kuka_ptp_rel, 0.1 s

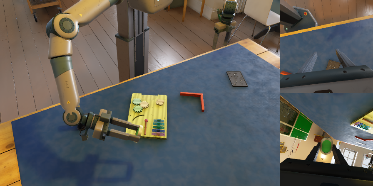R joints 28 86 -82 65 32 62 31, 488 -684 978, 80 52 -31, -59 79 -19, 51. L joints 41 51 -64 128 58 -97 44, 426 248 908, 0 0 -100, 43 90 0, 82. Torso joints 843. Base. Camera 849 -1100 1736, -46 56 -69, 77 63 0

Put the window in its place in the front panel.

R: PTP_REL {A1 0.05, A2 1.00, A3 0.36, A4 2.43, A5 -2.11, A6 -3.49, A7 -4.89}
R: GRIP(41.5)
